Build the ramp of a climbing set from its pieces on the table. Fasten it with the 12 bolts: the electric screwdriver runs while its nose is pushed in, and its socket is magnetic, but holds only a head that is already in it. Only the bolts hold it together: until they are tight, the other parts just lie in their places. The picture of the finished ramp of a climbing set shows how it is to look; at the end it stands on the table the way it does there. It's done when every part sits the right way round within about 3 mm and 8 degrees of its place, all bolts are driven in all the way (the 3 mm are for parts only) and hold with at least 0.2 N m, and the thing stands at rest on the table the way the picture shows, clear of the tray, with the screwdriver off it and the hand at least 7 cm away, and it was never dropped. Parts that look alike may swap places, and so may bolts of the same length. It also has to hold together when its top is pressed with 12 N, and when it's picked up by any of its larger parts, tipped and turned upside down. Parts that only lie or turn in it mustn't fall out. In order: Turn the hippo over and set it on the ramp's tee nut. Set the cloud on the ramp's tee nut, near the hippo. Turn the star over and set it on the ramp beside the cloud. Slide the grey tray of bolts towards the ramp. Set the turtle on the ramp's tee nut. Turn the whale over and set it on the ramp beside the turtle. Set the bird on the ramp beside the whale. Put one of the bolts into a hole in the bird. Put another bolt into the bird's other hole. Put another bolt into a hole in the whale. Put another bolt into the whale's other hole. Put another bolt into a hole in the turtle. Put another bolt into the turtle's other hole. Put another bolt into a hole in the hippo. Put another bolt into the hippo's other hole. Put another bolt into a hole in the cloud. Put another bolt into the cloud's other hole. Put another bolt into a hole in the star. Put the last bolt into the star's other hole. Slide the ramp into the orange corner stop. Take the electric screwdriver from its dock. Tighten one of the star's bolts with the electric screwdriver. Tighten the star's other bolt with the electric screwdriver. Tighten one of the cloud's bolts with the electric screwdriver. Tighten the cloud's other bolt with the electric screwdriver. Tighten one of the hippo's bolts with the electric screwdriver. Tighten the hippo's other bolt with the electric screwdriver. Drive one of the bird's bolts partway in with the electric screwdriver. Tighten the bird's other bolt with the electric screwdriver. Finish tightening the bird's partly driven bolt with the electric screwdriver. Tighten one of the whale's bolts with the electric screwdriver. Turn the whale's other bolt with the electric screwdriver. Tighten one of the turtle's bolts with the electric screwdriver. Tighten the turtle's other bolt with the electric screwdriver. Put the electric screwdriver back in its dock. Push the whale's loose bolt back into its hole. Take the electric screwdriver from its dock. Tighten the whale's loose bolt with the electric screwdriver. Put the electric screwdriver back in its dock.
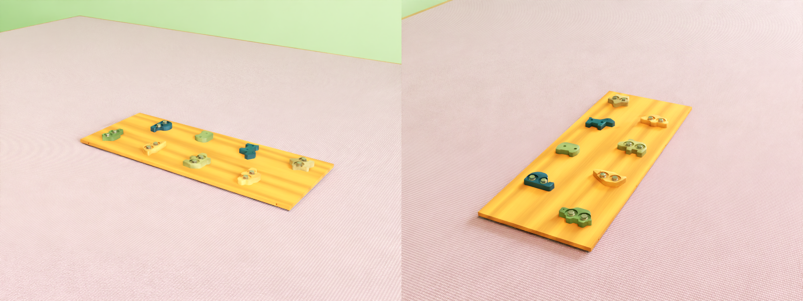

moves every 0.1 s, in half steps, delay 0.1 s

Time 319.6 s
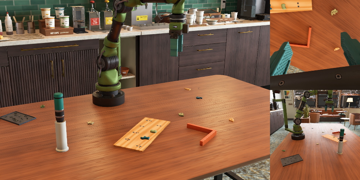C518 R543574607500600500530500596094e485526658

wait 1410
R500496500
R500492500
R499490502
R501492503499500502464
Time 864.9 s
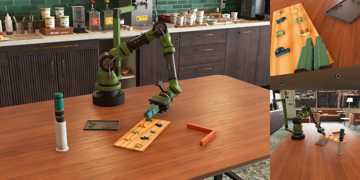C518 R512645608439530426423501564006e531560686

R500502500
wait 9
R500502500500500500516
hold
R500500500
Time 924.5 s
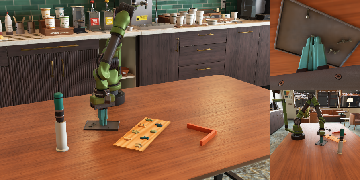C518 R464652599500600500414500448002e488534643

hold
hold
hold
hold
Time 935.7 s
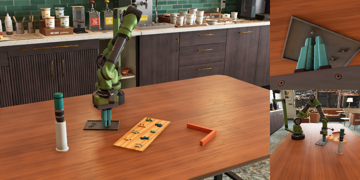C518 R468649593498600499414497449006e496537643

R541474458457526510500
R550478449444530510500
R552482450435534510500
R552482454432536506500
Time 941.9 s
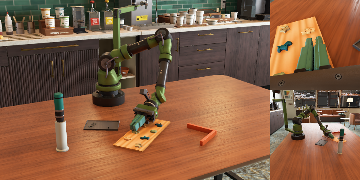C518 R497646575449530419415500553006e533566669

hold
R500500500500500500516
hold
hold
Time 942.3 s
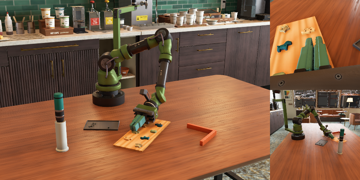C518 R497646575449530419415500553006e533566669

hold
hold
hold
hold
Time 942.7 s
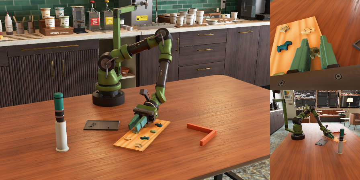C518 R497646575449530419415500553022e533566669

hold
hold
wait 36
R500494500
R500488500501502498500
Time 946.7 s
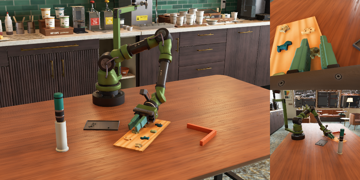C518 R497646575449530419415500553022e533566669

R497484501500506496500
R492482503500514491503
R488480505499526484500
R484480510499536475500
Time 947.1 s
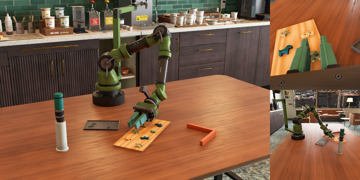C518 R496642575445533424420504560022e530559666

R478486513498548468500
R477492515498556463503
R474496516497560461496
R473496518496560458500
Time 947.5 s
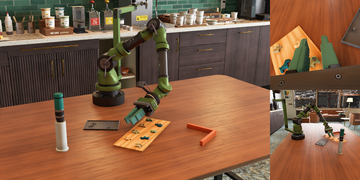C518 R491639579430548447451522584025e521550657

R473498518496560458500
R472500515496560458500
R472502515494560459500
R474500516492560458500
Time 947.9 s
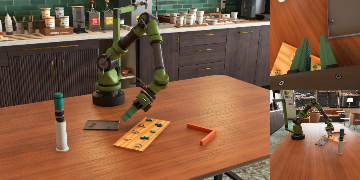C518 R485639582432570477502533594021e510543649

R474500516492558458500
R474502516492558458500
R474504516490558457500
R473504513488558456500
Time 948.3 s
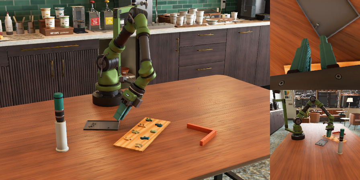C518 R479639586453588499553530579021e497536645

R472504515487558455500
R474506516486556457500
R477510515486550462500
R479512512487542469500
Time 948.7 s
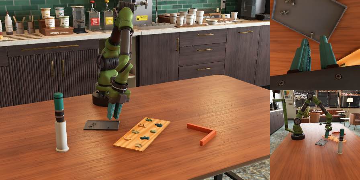C518 R474641589484599502588513546021e483530646

R484512510489532477500
R490512506492520485500
R496512503497510492500
R499508502
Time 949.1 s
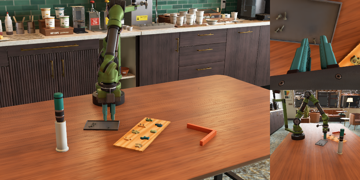C518 R471643591499600497597501526021e478529647

hold
R497502501500500500500
hold
R500500500
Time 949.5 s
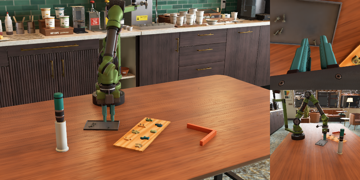C518 R470644591501600497597500524021e478529646

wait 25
R500500500500500500490
R500506500
R499512497
R499516497
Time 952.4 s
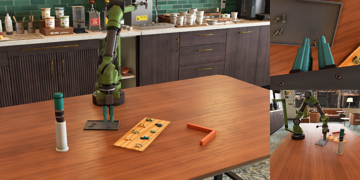C518 R470646591501600497597500524011e478530645

R499516497
R499516497
R499516497
R499514497
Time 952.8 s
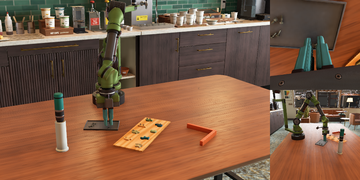C518 R470649590501600497597500525011e479531642

R500512500
R500510500
R500508500
R501506498
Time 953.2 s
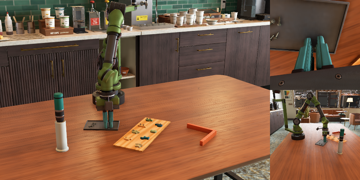C518 R470651590501600497597500525011e479532640

R500506500
hold
R500502500500500500489
hold
hold
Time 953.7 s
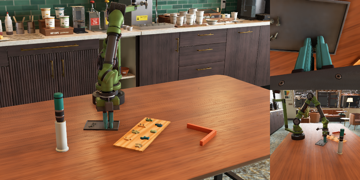C518 R470652590501600497597500525007e479533639

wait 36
R500500500
R500498500
R502490501502498501500
R503482499505494503500
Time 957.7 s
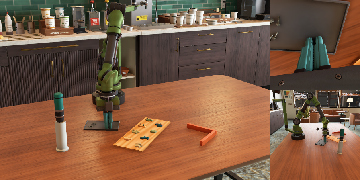C518 R470651590501600497597500525006e479532640

R509476496509484504500
R517474493515474510500
R523476489521466515500
R527482487530456520500
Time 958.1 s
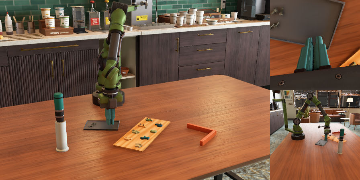C518 R473646589495600506592502539006e481532641

R531486487535450524500
R535488484535450529500
R538488483537450534500
R538488483538452537500
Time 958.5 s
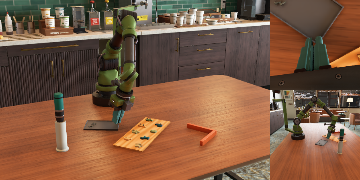C518 R481642585465590527567504574006e494544632

R540490482535456542500
R541492480533458546500
R543494477530460551500
R544494475525464553500
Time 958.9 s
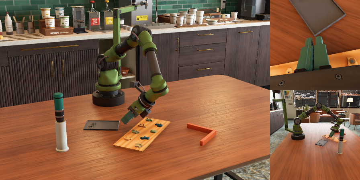C518 R490640580429564530539500592006e510563627

R542500478516468548500
R536506482511474541500
R527510487506482532500
R519514489503488521500
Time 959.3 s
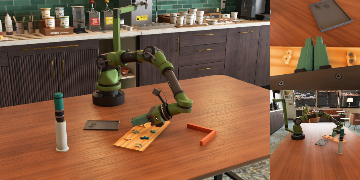C518 R498641576409536519520500598006e521584628

R510512494501492512500
R504510497
R500506500
hold
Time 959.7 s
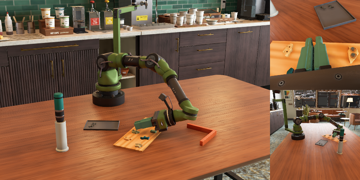C518 R499643576406531516517500599006e522589628

hold
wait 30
R500502500
R501504498
R499504497
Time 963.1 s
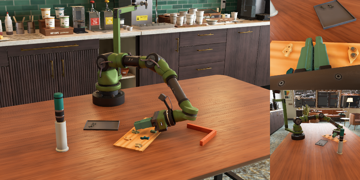C518 R499644576406531516517500599006e522589628

R498504499
R500506500
R500506500
R500504500
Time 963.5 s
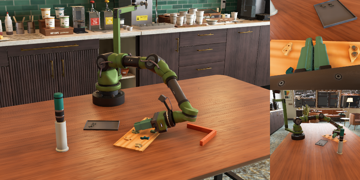C518 R499645575406531516517500599006e522590627

R500504500
R500504500
R500504500
hold
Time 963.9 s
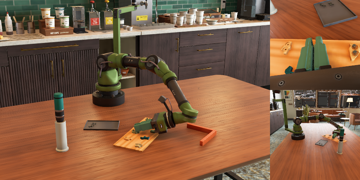C518 R499646575406531516517501599006e522591627

hold
hold
hold
hold
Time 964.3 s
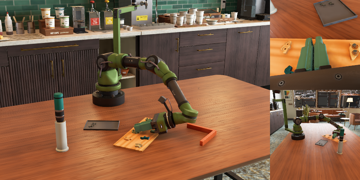C518 R499646575406531516517500599006e522591627

hold
hold
hold
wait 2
R500502500500500500516
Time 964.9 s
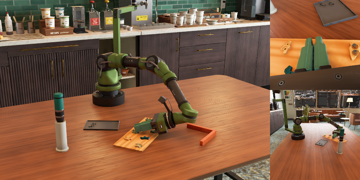C518 R499646575406531516517500599006e522591627

hold
R500500500
hold
hold
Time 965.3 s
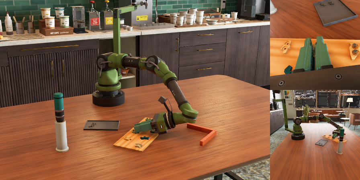C518 R499646575406531516517500599017e522591627

hold
hold
hold
hold
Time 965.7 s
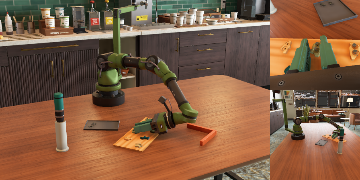C518 R499646575406531516517500599022e522591627

hold
hold
Re507508508
hold
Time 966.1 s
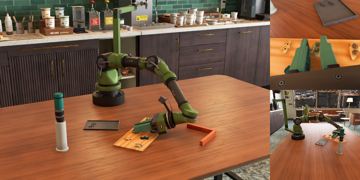C518 R499646575406531516517500599022e522591628

hold
hold
hold
hold
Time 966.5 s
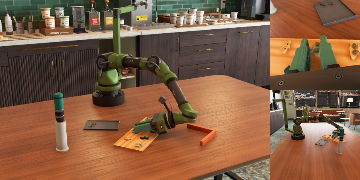C518 R499646575406531516517500599022e523592628

hold
hold
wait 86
R500498500
R500492500
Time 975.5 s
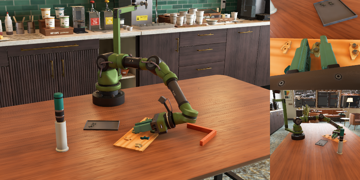C518 R499646575406531516517500599022e523592628

R496486500504498502500
R488484501506494501503
R475482505512486499500
R462482510520478496500
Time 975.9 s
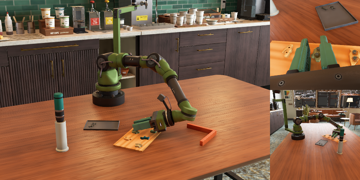C518 R496642576405530512511496599022e523585630

R446488514524470492500
R433498518528462485503
R423504520529458477496
R420506523527458469500
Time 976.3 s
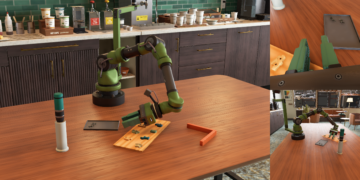C518 R484641579407537496487478597025e521569635

R417506523521460462500
R416502525518462455500
R420500527512464454500
R425498530505466453500
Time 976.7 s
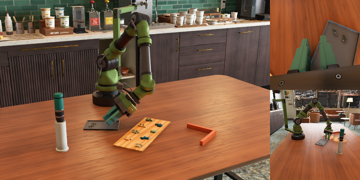C518 R464642585430568476448476582021e498538643

R433498531503470454500
R445502531500474460500
R461504525497480470500
R474506516497486479500
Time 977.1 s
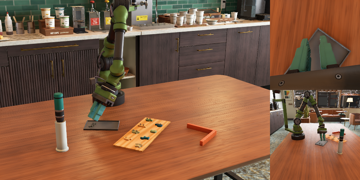C518 R452642591459584464429495570021e480527652

R484508510499492488500
R493508505500498496500
hold
R501502498500500500500
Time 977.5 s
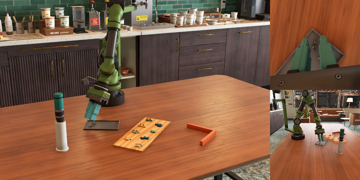C518 R450643593465586463426500567021e478526653

hold
R500500500
hold
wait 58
R499502497500500500490
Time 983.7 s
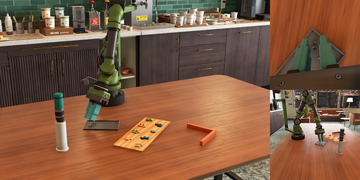C518 R450643593465586463426500567021e478526653

R497508496
R496514494
R498514495498502499500
R498514495
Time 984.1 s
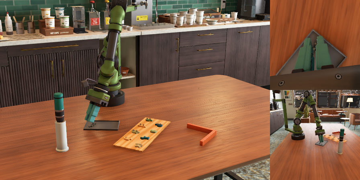C518 R449645592466586463426500568011e480528651

R498514495
R496512494
R496510496
R496510496501500498500
